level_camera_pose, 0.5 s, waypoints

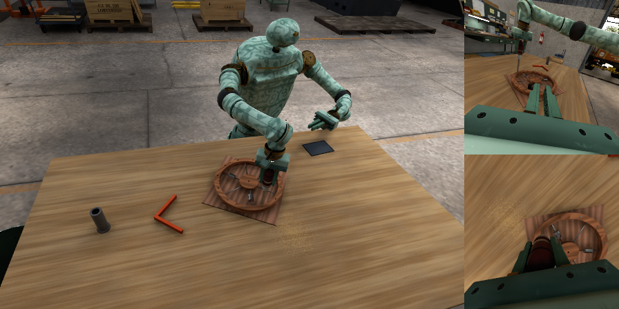R 173 679 627, -3 99 -10, -97 0 26, 35. L 420 670 973, -83 9 -56, -56 0 83, 10. Base. Camera 1631, 4 66 75, 100 -6 0
R543670407497599490403500526035 L605667493417509444444500583010 B500500500

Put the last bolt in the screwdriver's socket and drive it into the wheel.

R543671406497599490403500526025 L605667493417508444444500583010
